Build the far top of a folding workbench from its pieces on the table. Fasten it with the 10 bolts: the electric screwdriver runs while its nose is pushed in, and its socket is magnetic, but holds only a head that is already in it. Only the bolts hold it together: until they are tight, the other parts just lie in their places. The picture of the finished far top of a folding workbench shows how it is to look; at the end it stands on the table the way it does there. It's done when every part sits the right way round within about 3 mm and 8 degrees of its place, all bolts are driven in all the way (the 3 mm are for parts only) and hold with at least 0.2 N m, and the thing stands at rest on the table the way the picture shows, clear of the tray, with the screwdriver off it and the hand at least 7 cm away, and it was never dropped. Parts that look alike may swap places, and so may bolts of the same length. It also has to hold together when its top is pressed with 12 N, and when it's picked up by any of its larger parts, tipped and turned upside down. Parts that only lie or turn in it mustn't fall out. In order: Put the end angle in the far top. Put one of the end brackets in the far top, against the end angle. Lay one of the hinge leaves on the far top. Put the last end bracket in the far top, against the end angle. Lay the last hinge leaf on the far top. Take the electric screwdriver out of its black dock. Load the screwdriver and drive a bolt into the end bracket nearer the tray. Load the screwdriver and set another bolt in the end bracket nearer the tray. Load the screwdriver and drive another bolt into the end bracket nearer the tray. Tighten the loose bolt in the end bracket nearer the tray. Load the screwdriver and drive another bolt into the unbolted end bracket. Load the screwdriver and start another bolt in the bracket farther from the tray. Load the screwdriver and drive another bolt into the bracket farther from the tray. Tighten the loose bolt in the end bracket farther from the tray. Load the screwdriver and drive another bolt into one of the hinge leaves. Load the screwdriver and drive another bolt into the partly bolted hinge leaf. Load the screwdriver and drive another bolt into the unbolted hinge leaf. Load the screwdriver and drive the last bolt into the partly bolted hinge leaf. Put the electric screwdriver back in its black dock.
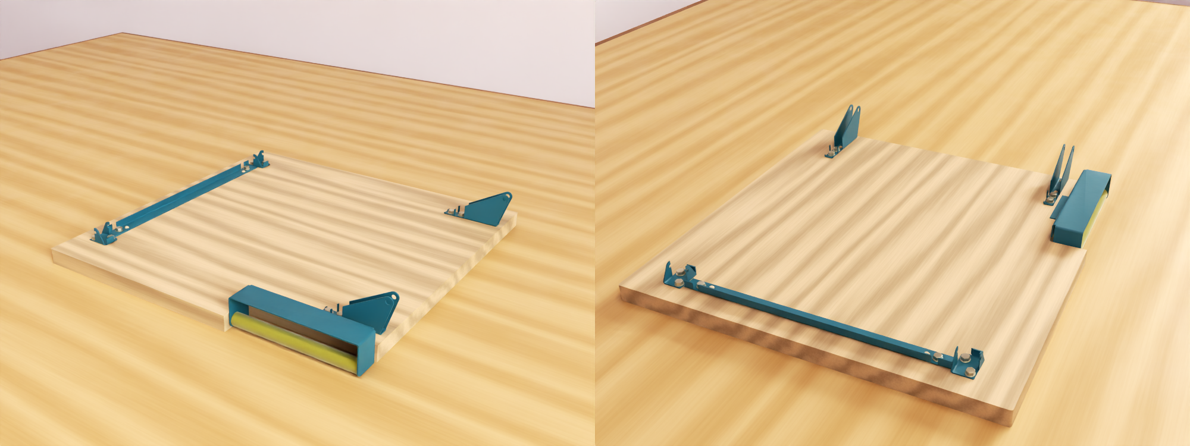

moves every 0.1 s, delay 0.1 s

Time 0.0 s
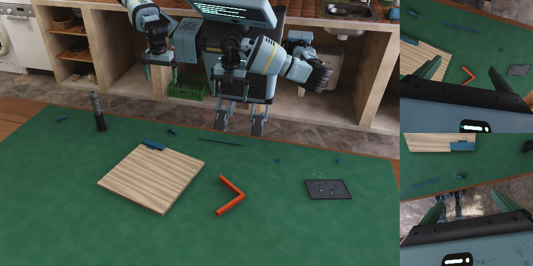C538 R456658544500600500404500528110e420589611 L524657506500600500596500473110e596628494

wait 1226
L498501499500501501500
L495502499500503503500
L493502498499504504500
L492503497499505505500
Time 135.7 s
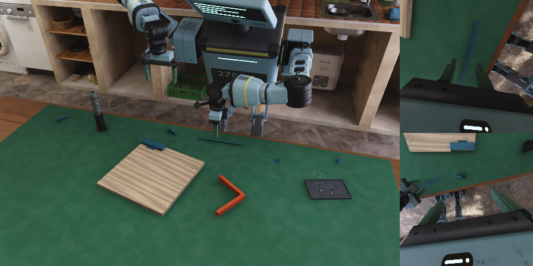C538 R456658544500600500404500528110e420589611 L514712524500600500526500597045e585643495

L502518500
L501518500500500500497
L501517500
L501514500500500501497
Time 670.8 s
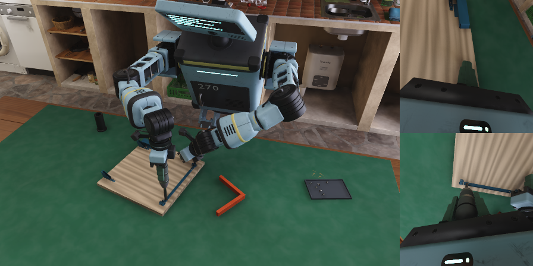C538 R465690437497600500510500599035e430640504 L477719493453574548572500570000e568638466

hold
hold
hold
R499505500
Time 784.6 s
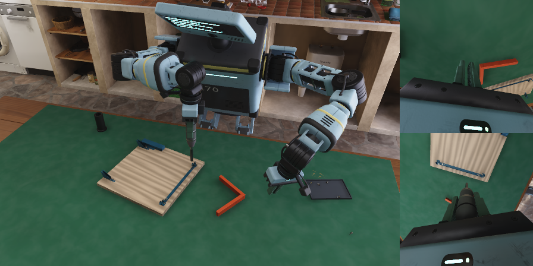C538 R488664461496600500501500600035e431623507 L560707432480596520408488463008e621631476

L540499478502465490500
L541500478501464490500
L541499477500464490500e506503504
Re499499501 L541500477500464491500e507508503
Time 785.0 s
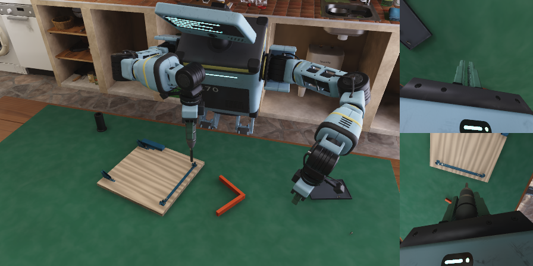C538 R488665461496600501501500600035e431624507 L581709422487598513446504416008e626634479

L541499477499464492500
L541499477498464493500
L543504479499464493500
L540500479498465494500e500507499
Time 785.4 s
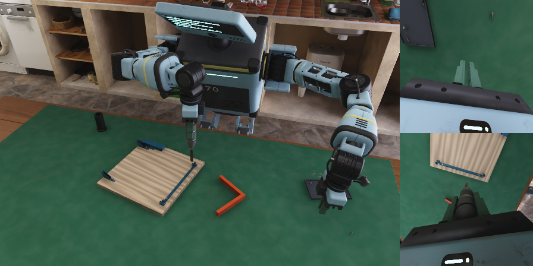C538 R488665461496600501501499600035e430623507 L598709413493599507493507400008e628636479

L536500482497468494500
L530502486497473495500
L522506489497479497500
L513514494498488498500
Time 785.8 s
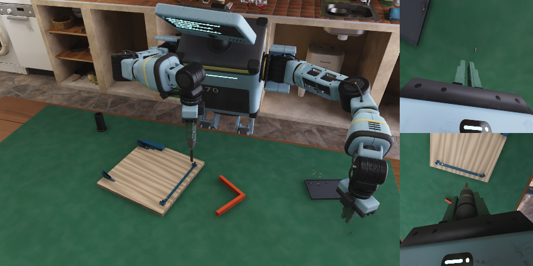C538 R488665461496600501501499600035e431624507 L614709405499600501541502409008e627638479

L505518498499495499500
L501516499
L500511499500500500500
L500505499
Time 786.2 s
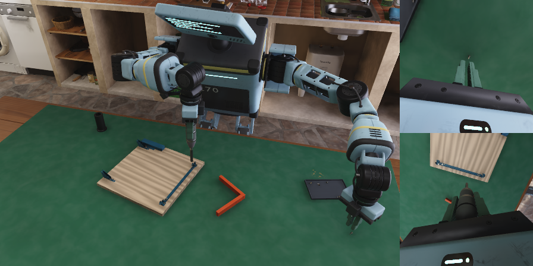C538 R488665461496600501501499600035e431624507 L617716403500600500552500414008e626642478

hold
L500500500
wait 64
L500501500
L500502499
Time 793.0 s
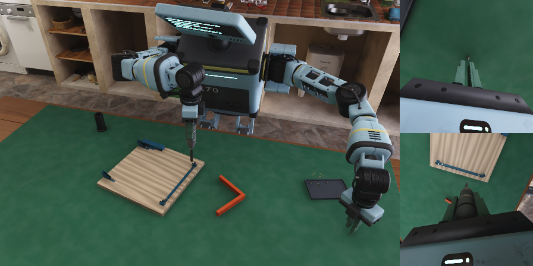C538 R488665461496600501501499600035e431624507 L617717403500600500551500414008e626642477

L499504498
L499507497
L499510497500501500500
L499512498
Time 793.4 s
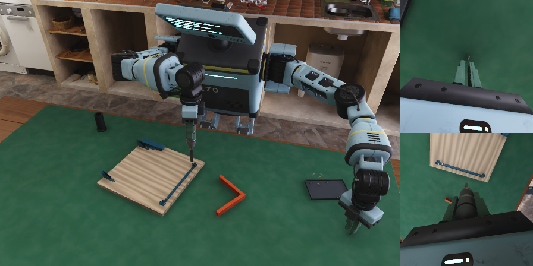C538 R488665461496600501501499600035e431624507 L617719402501600500552500414008e624644476

L499511499
L500508500
L500504500
L500503500
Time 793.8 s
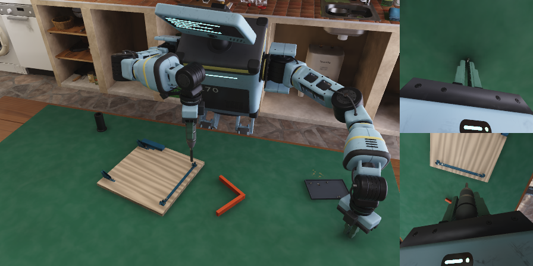C538 R488665461496600501501499600035e431624507 L617724402500600500551500414008e622646475

L501502500
L501502500
hold
L500501500
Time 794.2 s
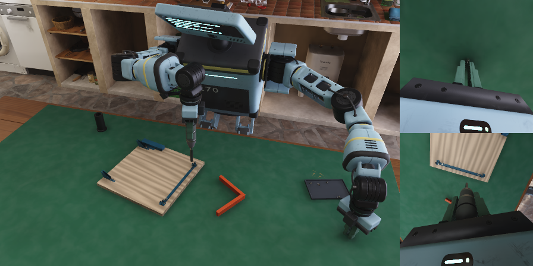C538 R488665461496600501501499600035e431624507 L617725402500600500551500414008e622647475

hold
hold
L500501500500500500492
hold
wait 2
